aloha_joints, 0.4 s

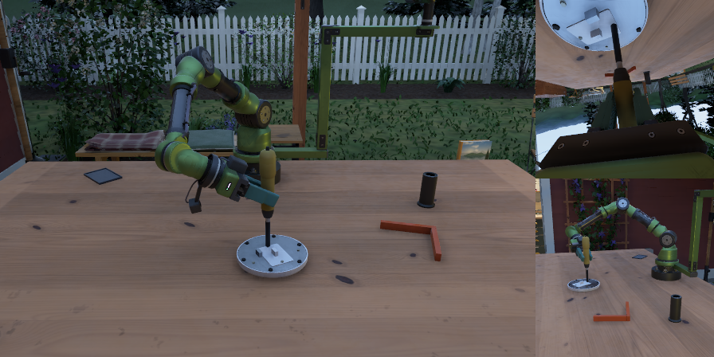R joints 34 52 31 76 -2 104 -156, 454 41 147, -22 85 -48, -97 -25 -1, 31. Camera 1311 31 539, -92 1 -38, 1 100 0
[0.601, 0.909, 0.540, 1.321, -0.038, 1.822, -2.724, 0.33]

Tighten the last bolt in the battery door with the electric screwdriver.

[0.600, 0.911, 0.538, 1.327, -0.035, 1.807, -2.727, 0.00]
